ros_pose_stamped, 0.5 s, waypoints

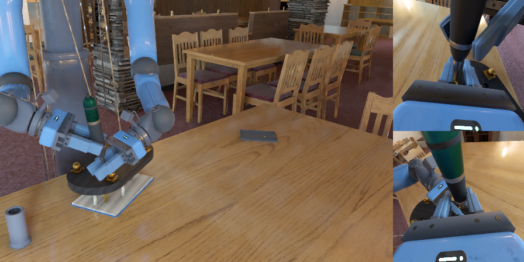R 527 -128 211, 45 80 -39, 83 -54 -14, 37. L 524 -137 135, 12 -90 -41, -99 -14 0, 24. Base. Camera 1291 -403 573, -74 55 -38, 58 81 3
right_pose: {position: {x: 0.5271, y: -0.1285, z: 0.2107}, orientation: {x: -0.752, y: -0.363, z: -0.452, w: 0.314}}
right_gripper: {position: 0.0371}
left_pose: {position: {x: 0.5242, y: -0.1367, z: 0.1353}, orientation: {x: 0.633, y: -0.553, z: 0.409, w: 0.356}}
left_gripper: {position: 0.0245}
base: {forward: 0.0000, left: 0.0000, turn_left: 0.000}

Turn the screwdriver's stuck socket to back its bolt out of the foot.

right_pose: {position: {x: 0.5267, y: -0.1277, z: 0.2107}, orientation: {x: -0.751, y: -0.365, z: -0.451, w: 0.314}}
right_gripper: {position: 0.0370}
left_pose: {position: {x: 0.5180, y: -0.1354, z: 0.1359}, orientation: {x: 0.550, y: -0.632, z: 0.333, w: 0.432}}
base: {forward: 0.0000, left: 0.0001, turn_left: 0.000}
